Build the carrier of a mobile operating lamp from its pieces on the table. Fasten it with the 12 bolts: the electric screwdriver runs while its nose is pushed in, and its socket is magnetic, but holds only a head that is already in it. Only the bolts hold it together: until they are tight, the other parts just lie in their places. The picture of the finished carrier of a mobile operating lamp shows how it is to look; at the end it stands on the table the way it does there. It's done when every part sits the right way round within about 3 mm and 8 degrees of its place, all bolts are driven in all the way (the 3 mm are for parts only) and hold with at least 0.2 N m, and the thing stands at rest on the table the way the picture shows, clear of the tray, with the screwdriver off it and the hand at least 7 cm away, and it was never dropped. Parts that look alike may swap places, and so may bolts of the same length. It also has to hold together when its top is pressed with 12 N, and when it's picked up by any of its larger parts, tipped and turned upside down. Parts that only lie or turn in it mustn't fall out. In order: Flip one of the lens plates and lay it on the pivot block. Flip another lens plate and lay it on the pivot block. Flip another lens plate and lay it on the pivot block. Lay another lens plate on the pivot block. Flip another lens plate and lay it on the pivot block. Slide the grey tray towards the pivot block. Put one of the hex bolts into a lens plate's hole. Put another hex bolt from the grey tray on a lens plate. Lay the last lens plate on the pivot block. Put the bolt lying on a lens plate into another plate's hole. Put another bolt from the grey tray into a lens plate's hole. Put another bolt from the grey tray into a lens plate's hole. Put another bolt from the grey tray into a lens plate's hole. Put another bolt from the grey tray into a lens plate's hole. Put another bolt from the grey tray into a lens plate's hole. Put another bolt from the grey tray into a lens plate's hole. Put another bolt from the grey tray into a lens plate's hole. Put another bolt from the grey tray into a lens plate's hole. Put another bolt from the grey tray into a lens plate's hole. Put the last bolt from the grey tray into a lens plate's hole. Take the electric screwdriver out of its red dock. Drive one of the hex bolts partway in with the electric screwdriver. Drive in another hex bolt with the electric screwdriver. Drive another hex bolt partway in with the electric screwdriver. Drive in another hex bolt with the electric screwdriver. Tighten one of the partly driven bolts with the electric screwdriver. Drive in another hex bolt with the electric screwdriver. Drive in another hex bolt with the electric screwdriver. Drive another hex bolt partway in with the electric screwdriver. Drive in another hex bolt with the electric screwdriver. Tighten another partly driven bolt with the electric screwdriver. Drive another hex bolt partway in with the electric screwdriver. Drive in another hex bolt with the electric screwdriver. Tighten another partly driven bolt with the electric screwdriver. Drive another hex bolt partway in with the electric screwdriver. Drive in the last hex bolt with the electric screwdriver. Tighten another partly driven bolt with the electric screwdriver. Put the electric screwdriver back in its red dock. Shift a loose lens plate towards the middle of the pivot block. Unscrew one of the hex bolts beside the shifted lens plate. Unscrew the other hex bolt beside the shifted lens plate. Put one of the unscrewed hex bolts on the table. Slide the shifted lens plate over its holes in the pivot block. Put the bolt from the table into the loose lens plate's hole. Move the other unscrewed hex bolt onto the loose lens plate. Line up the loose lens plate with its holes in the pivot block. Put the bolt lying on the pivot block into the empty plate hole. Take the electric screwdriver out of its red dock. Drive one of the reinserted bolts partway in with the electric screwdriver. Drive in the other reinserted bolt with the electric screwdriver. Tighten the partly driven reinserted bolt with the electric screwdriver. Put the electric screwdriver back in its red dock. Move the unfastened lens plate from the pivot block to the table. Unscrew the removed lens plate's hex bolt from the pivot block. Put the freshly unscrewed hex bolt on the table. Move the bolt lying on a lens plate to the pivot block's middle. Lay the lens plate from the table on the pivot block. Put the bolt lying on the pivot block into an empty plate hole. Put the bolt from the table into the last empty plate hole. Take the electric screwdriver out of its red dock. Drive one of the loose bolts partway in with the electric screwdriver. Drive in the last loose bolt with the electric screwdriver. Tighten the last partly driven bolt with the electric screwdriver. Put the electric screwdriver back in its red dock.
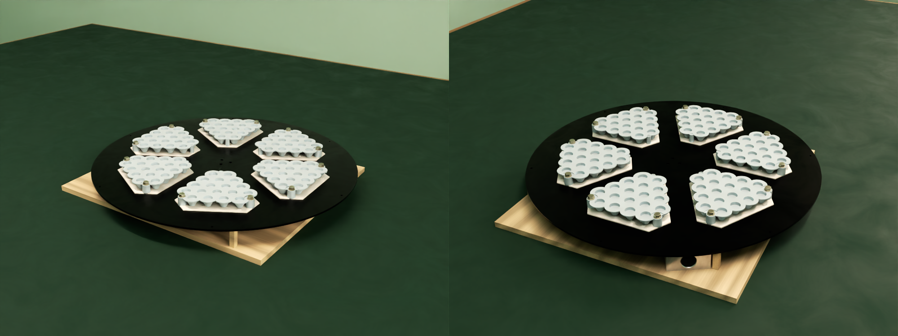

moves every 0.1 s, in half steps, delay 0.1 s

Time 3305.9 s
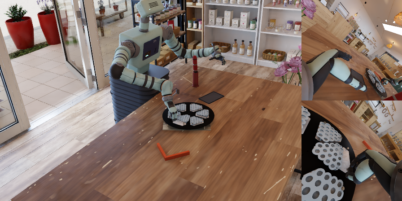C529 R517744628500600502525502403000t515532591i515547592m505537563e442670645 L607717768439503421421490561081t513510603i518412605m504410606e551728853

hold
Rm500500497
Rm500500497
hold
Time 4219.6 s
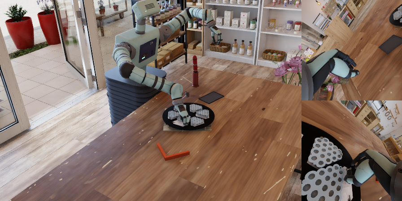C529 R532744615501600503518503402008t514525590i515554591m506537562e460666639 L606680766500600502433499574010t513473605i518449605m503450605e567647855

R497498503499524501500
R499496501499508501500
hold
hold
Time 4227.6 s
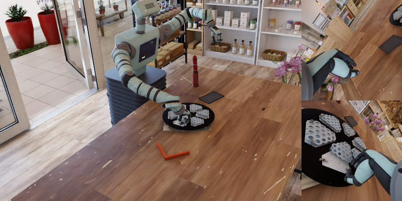C529 R530744615498600499582502557008t514525591i515554592m505537561e457682640 L606680766500600502433499574010t513473605i518449605m503450605e567647855

hold
hold
hold
hold
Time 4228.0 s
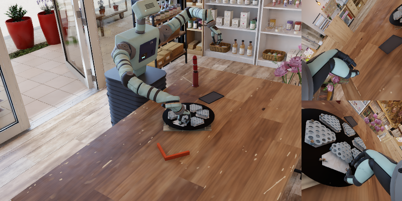C529 R530744615498600499582502557008t514525591i515554592m505537562e457682640 L606680766500600502433499574010t513473605i518449605m503450605e567647855

hold
hold
hold
hold
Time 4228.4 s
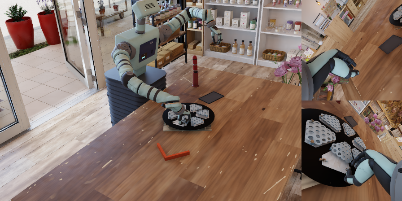C529 R530744615498600499582502557008t514525591i515554592m505537562e457682640 L606680766500600502433499574010t513473605i518449605m503450605e567647855

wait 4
R499498501500502500500t500498500i499502500
R497498500500516500500
R496496501500532500500i500501500
R496494501500550500500
R497496500500564500500
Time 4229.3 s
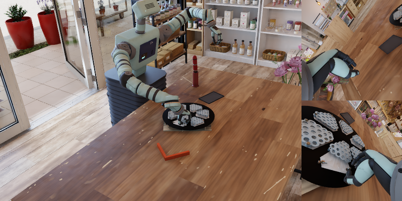C529 R530744615497600499591503541010t514523591i514556592m505537562e451679638 L606680766500600502433499574010t513473605i518449605m503450605e567647855

R497498500500570500500e470460493
R497498500500572500500
R499496501499574499500
R500496503499572499500
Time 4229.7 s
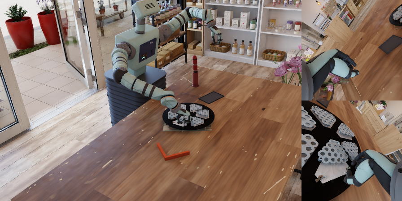C529 R530744615497600501599503488011t514523591i515556592m505537562e446669637 L605680766500600502433499574010t513473605i518449605m503450605e567647855

R497496503500572500500
R497494503500572500500
R500494500499572499500
R500494500499574499500
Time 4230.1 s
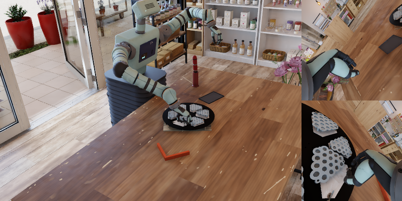C529 R531744616498600502579503438011t514523591i515556592m505537562e449665637 L606680766500600502433499574010t513473605i518449605m503450605e567647855

R499494499500574500500e538502505
R500496500499570501500
R499496501499558501500
R496498501499542501500
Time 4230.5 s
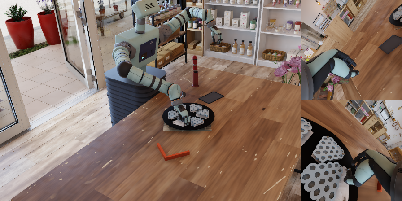C529 R532744616500600503536503407011t514523591i515556592m505537562e456665638 L606680766500600502433499574010t513473605i518449605m503450605e567647855

R496498501499522501500
hold
hold
hold
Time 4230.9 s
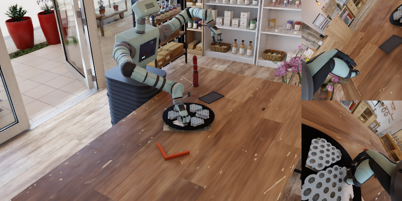C529 R532744616500600502523502403011t514523591i515556592m505537562e458665639 L606680766500600502433499574010t513473605i518449605m503450605e567647855

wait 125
Rt501501500
R497498500500498497500i500499500
R497498500503496494500t500501500
R497498500504492490500
R497498500504488487500
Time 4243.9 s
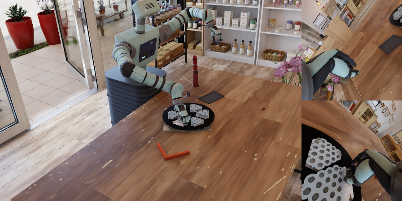C529 R532744616503600504525503403009t515524591i515555592m505537562e456665638 L606680766500600502433499574010t513473605i518449605m503450605e567647855

R497496500504486487500
R497498500504486487500
R497498500506488486500
R497498500506488486500
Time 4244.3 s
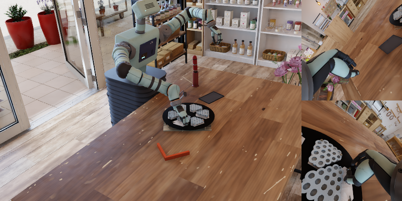C529 R532744616512599508535503407009t514524591i515555592m505537562e450666637 L606680766500600502433499574010t513473605i518449605m503450605e567647855

R499498499504486487500
R497498497504488487500
R496498499503490489500
R499498501503492492500
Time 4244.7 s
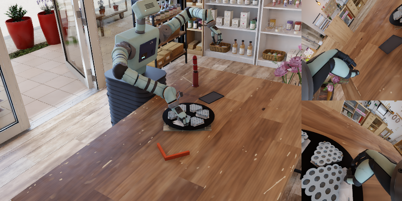C529 R531744615520597513544503410009t514524591i515555592m505537562e445667637 L606680766500600502433499574010t513473605i518449605m503450605e567647855

hold
hold
hold
hold
hold
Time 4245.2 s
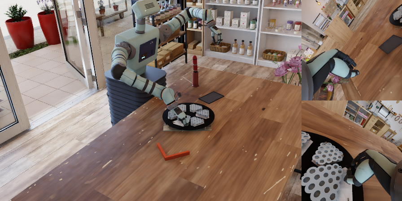C529 R532744615522596514547503412009t514524591i515555592m505537562e445667637 L606680766500600502433499574010t513473605i518449605m503450605e567647855

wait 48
R497498503
hold
hold
R499498501
Rt500504500i500495500
hold
Ri500495500
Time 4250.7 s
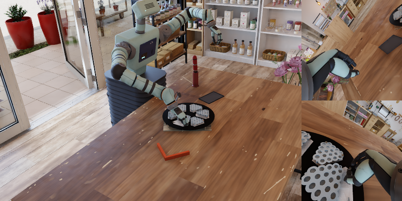C529 R531744616522596514547503412007t514525591i515553592m505537562e445667637 L606680766500600502433499574010t513473605i518449605m503450605e567647855

Ri501495500
Rt501502500i501495500
Rt500502500i500495500
Rt500503500i500495500
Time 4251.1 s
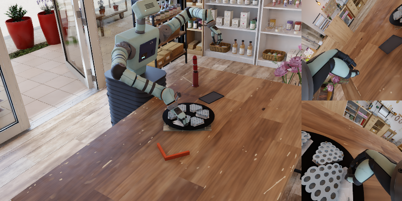C529 R531744616522596514547503412001t515528591i516547592m505537562e445667637 L606680766500600502433499574010t513473605i518449605m503450605e567647855

Rt500504500i500499500
Rt500504499i500500499
Rt500500499i500497498
Rt500501499i501496498m500500499
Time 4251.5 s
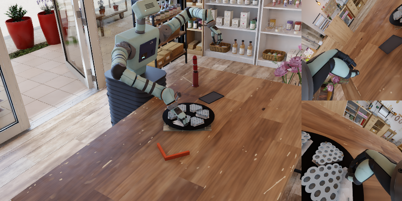C529 R531744616522596514547502412000t515531591i515546592m505537562e445667637 L605680766500600502433499574010t513473605i518449605m503450605e567647855

Rm500500497
hold
Rm500500497
hold
hold
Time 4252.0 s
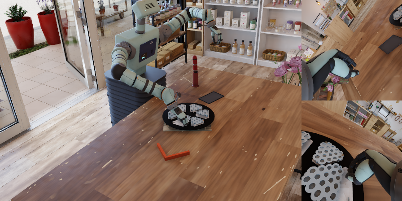C529 R531744615522596514547503412000t514531590i516545592m505537558e445667637 L606680766500600502433499574010t513473605i518449605m503450605e567647855

Rm500500499
hold
hold
Rt501501499
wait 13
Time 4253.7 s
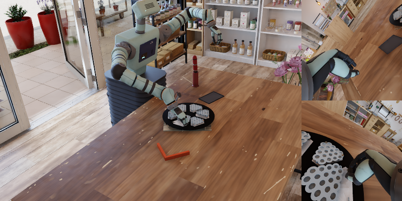C529 R531744615522596514547503412000t515531590i516545592m505537557e445667637 L606680766500600502433499574010t513473605i518449605m503450605e567647855

hold
hold
hold
R499496501
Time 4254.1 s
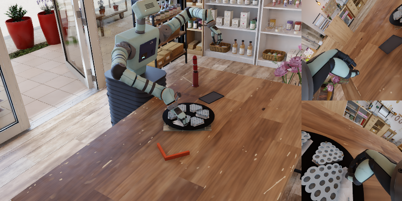C529 R531744615522596514547503412000t515531590i516545592m505537557e445667637 L606680766500600502433499574010t513473605i518449605m503450605e567647855

R499494501
Ri500498499
R499494501t500502499
Ri500497499
R499492501
hold
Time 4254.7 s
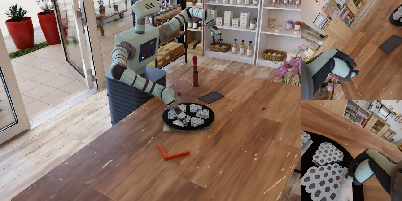C529 R532744615522596514547503412000t515531590i516545593m505537557e445667637 L606680766500600502433499574010t513473605i518449605m503450605e567647855

R497492503i501496498
hold
Ri501496497
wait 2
Ri501495497
Rt500501500
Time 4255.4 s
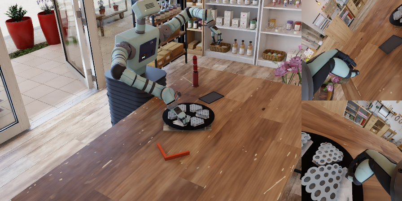C529 R531743615522596514547503412000t515531590i516545594m505537557e444667637 L606680766500600502433499574010t513473605i518449605m503450605e567647855

hold
hold
Rt500502500i501495496
hold
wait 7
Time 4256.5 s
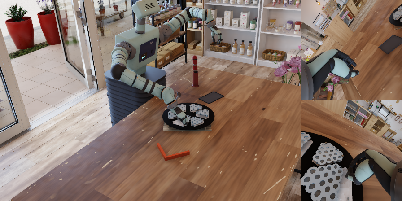C529 R531743615522596514547503412000t515532591i516545593m505537557e444667637 L606680766500600502433499574010t513473605i518449605m503450605e567647855

hold
hold
hold
hold
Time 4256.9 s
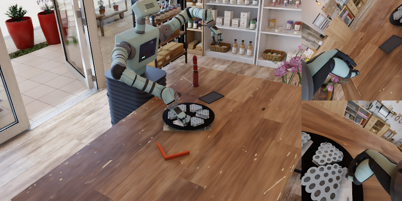C529 R531743615522596514547503412000t515532591i516545593m505537557e444667637 L606680766500600502433499574010t513473605i518449605m503450605e567647855

hold
hold
hold
Rt501502499
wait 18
Rt501503498i501494496
R499496501t501510495i502489492
Rt503517490i504482486m500500499
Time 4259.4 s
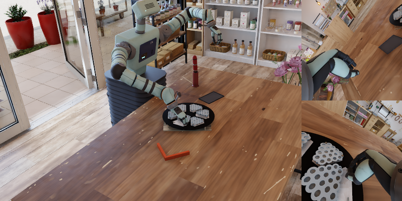C529 R531744615522596514547503412000t515532590i516545593m505537557e445667637 L606680766500600502433499574010t513473605i518449605m503450605e567647855

R499498501t504521485i505479481m500500498
Rt503519488i504481484
Rt501508495i502491494m500500499
Rt500499500i500501500m500500501
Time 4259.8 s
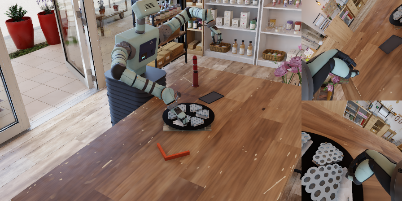C529 R531744615522596514547502412000t515532591i516544593m505537556e445667637 L605680766500600502433499574010t513473605i518449605m503450605e567647855

Rm500500502
Rt500498500i500503500
Rt500497500i500503500
R497498503t500494500i499506500
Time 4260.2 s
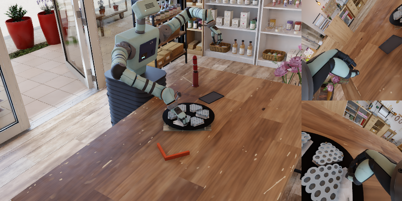C529 R532744616522596514547503412000t515531590i516546593m505537557e445667637 L606680766500600502433499574010t513473605i518449605m503450605e567647855

Rt500491501i499509499m500500502
Rt500494500m500500504
Rt500498500
Rm500500503
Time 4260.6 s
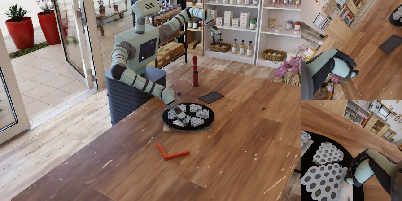C529 R531744616522596514547503412010t515523591i515554592m505536560e445667637 L606680766500600502433499574010t513473605i518449605m503450605e567647855

hold
hold
hold
Ri500499500
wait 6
R499498501499502501500
R500498500497504506500
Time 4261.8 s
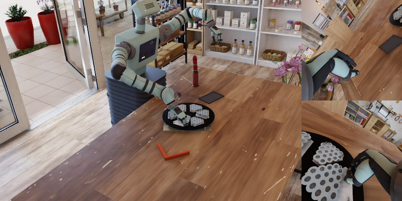C529 R531744616522597514546502411009t515524590i515555592m505536562e445667637 L605680766500600502433499574010t513473605i518449605m503450605e567647855

R500496500496506510500
R500494503496508513500
R500494503494510514500
R499496501493512515500e533492502
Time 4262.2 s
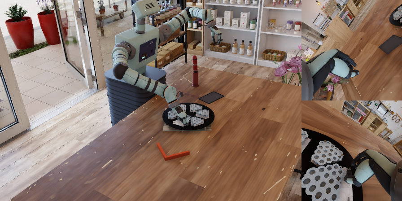C529 R532744616514599509540503409009t515524590i515555592m505536562e449666637 L606680766500600502433499574010t513473605i518449605m503450605e567647855

R499496501493510515500
R500494503493510515500
R499492501494510514500
R497496503494506511500
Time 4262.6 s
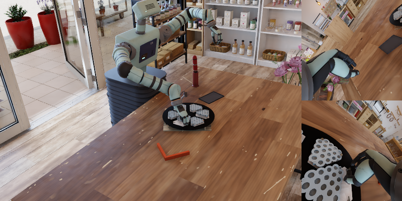C529 R532744615503600504533503406009t515524590i515555592m505536562e455665638 L606680766500600502433499574010t513473605i518449605m503450605e567647855

R497496503497504506500
hold
hold
hold
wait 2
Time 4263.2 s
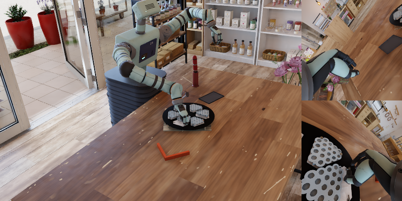C529 R532743616500600503531502405009t515524590i515555592m505536562e456665638 L606680766500600502433499574010t513473605i518449605m503450605e567647855

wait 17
R499498501499504501500i500499500
R500498500499516501500t500501500
R500498500500530500500
R499498501500546500500
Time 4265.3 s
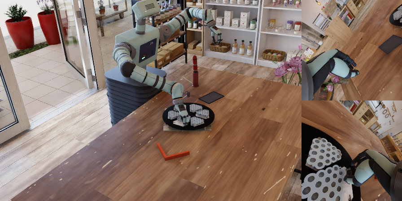C529 R532744615500600502519502402008t515525590i515554592m505536562e459665639 L606680766500600502433499574010t513473605i518449605m503450605e567647855

R499498501500558500500
R500500503500564500500
R499498501500562500500
R497496503499550501500
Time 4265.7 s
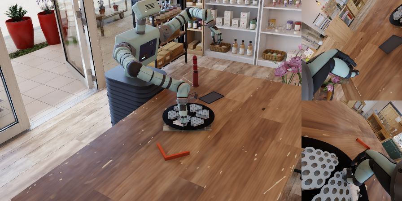C529 R533744615502600502473503404008t515525590i515554592m505536562e469667641 L606680766500600502433499574010t513473605i518449605m503450605e567647855

R496496504499534501500
R496496501500518500500
hold
R499498501
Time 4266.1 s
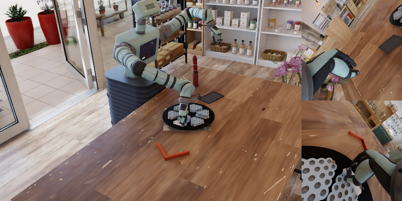C529 R532744615502600502457502410008t515525590i515554592m505536562e472667643 L606680766500600502433499574010t513473605i518449605m503450605e567647855

R499498501
hold
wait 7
Rt500503500i500496500
Rt500504500i501495500
